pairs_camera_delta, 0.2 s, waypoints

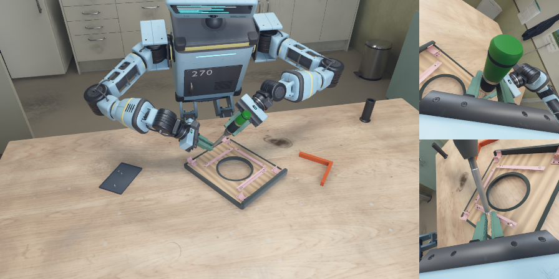R -1 25 1269, 75 43 50, -7 81 -58, 9. L 76 -37 1161, -73 67 -16, -68 -73 3, 31. Base. Camera 876, -1 -80 -60

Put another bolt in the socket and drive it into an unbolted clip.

R: position x=-3 y=-2 z=-2 rotation rx=-0.1 ry=+0.0 rz=-0.1 grip=+1 | L: position x=+0 y=-1 z=+0 rotation rx=-0.1 ry=+0.0 rz=+0.0 grip=-31 | base forward=+0 left=+0 turn_left=+0.0
